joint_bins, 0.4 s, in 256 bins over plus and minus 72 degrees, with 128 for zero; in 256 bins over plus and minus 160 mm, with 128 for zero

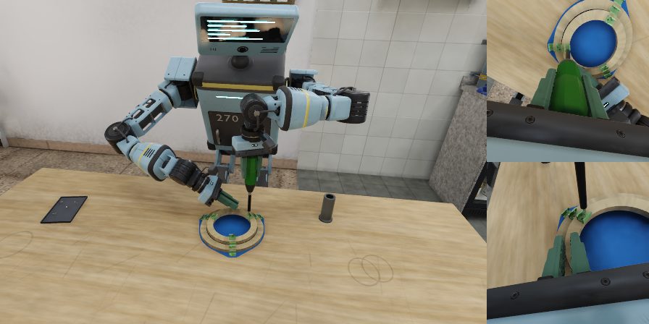R joints 88 35 -84 103 -84 34 -41, 459 31 49, 0 84 -54, 100 0 0, 10. L joints 127 26 -91 101 98 -91 98, 490 86 197, 0 0 -100, 40 -92 0, 33. Torso joints 380. Base. Camera 1271 146 656, -88 -9 -47, -12 99 2

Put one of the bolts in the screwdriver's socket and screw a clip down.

127 128 128 127 129 128 126 23 127 128 127 130 127 129 130 1 128 128 128 128
